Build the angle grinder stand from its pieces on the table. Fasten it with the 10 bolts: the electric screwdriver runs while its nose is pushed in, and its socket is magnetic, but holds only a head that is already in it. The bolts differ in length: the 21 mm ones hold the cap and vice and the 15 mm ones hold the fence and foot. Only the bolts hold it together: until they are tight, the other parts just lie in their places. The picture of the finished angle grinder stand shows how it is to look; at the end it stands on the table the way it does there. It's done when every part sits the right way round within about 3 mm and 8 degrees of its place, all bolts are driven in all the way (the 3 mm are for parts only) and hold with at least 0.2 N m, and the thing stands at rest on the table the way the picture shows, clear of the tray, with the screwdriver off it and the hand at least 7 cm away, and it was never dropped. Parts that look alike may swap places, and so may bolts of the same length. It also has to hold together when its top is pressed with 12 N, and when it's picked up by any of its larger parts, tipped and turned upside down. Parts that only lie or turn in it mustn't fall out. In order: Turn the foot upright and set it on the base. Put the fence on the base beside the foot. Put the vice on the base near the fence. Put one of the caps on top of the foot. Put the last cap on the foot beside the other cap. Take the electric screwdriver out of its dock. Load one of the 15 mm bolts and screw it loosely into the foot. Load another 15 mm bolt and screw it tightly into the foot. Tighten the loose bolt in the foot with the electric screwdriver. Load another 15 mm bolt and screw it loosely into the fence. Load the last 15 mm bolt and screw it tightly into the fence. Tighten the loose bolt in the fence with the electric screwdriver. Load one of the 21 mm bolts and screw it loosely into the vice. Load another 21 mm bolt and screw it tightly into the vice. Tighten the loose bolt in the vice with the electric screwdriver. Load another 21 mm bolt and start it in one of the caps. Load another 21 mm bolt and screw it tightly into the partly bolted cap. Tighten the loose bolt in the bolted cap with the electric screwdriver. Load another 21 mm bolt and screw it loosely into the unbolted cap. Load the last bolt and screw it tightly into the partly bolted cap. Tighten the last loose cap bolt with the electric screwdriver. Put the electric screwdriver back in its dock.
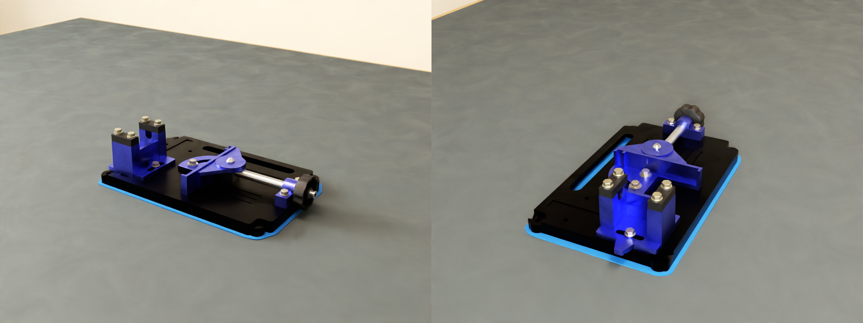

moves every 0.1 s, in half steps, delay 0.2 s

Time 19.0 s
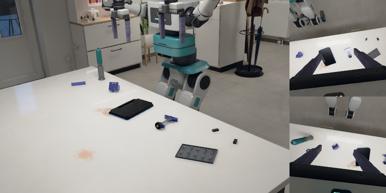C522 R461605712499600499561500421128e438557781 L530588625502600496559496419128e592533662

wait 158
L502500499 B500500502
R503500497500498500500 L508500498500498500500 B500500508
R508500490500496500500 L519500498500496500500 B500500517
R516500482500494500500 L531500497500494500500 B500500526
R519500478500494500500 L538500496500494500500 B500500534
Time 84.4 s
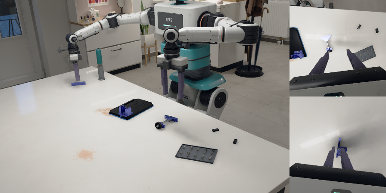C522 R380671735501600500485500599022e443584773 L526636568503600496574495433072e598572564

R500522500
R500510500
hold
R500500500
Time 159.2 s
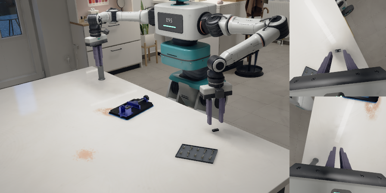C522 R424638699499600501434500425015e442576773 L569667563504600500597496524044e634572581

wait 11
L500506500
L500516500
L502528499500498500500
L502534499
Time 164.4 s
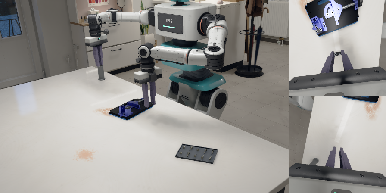C522 R424638699499600501434500425015e442577772 L494657600504600502579495561028e563596568

L410490544499486503500
L412490543501486502500
L425498537501488502500
L441512529499490503500
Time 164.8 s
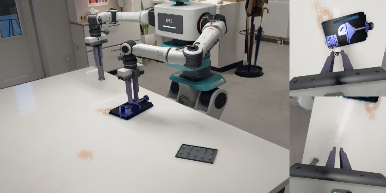C522 R424638699499600501434500425015e442577772 L474655610504600503572495569028e543596577

L462522518
L483528506
L496524500501500502500
hold
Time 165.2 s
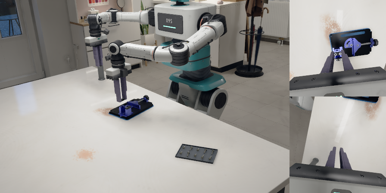C522 R424638699499600501434500425015e442577772 L461657616503600503567495574028e531595586

L502502499
hold
hold
hold
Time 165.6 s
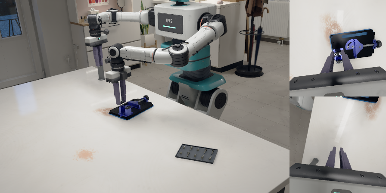C522 R424638699499600501434500425015e442577772 L460660616503600504567496574028e531597587

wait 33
L500504500
L500506500499500498500
L500508500
L500508500
L502508499
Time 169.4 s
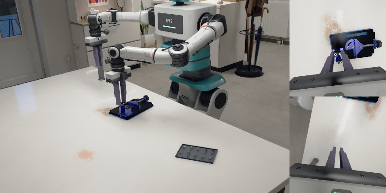C522 R424638699499600501434500425015e442577773 L460661616503600503567495574028e531597587

L502508499
L500508500
L500508500
L500508500
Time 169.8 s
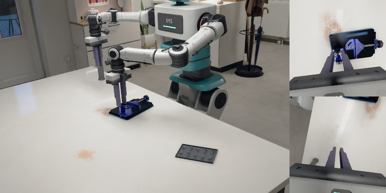C522 R424638699499600501434500425015e442577773 L460663616503600503567495574028e531598587

L500508500
L500508500
L500510500
L500500500
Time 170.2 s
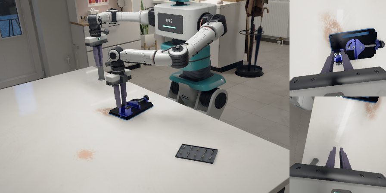C522 R424638699499600501434500425015e442577772 L460664616503600503567495574028e531598587

hold
hold
hold
hold
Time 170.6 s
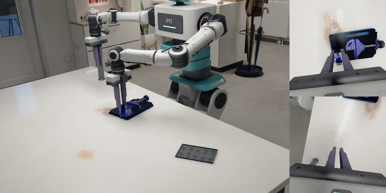C522 R424638699499600501434500425015e442577773 L460664616503600503567495574028e531598587

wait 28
L499500498500502500500
L501500497500504500500
hold
L500500500
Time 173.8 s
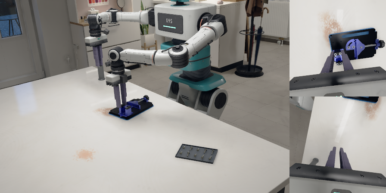C522 R424638699499600501434500425015e442577773 L460664616503600503567495574028e531598587

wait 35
L500500500500500500514
L500500500500500500511
hold
hold
hold
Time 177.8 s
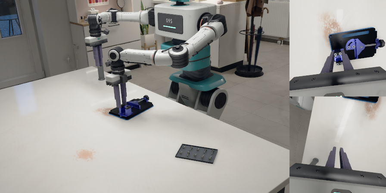C522 R424638699499600501434500425015e442577773 L460664616503600503568495573036e531598587

L500492500
L500482500
L500470500
L500464500
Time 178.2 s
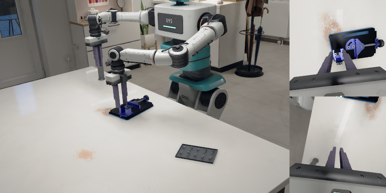C522 R424638699499600501434500425015e442577773 L460663616503600503568495573039e531598587

L500466500
L500472500
L500482500
hold
